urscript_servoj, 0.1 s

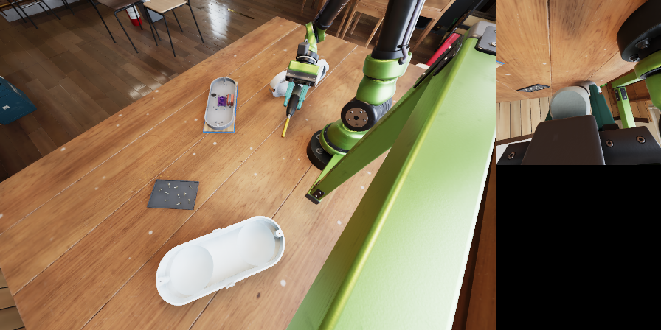R joints 9 14 -23 134 3 98 -13, 192 12 132, -27 72 -64, -94 -34 0, 34. Camera 21 451 527, 30 -36 -88, -77 -64 0
servoj([0.1518, 0.2365, -0.4010, 2.3329, 0.0494, 1.7031, -0.2193])
rq_move(162)

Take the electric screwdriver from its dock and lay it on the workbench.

servoj([0.0053, 0.3292, -0.3295, 2.3058, 0.1317, 1.6991, -0.2380])
rq_move(252)
